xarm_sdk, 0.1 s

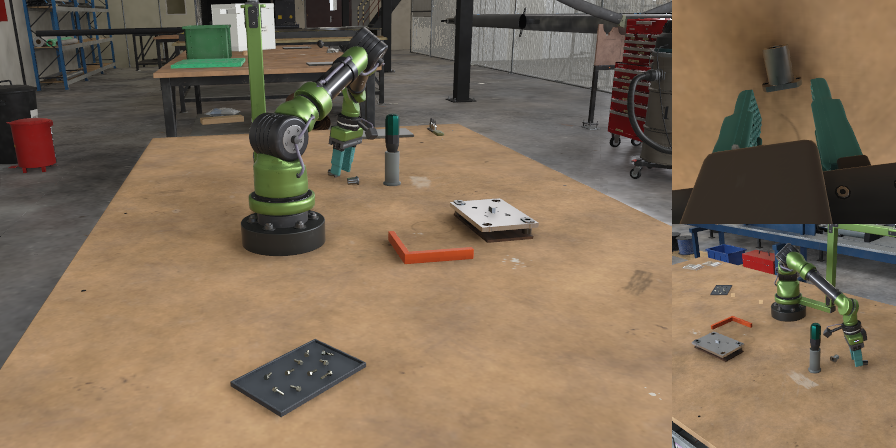R 198 495 786, -16 14 -98, 69 73 0, 40. Camera -70 -1216 1199, 14 94 -32, 99 -15 -2
arm.set_servo_cartesian([198.2, 495.5, 786.1, -179.8, -12.2, 136.5])
arm.set_gripper_position(362)

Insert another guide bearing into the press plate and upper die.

arm.set_servo_cartesian([198.5, 496.0, 779.0, -179.8, -12.2, 135.9])
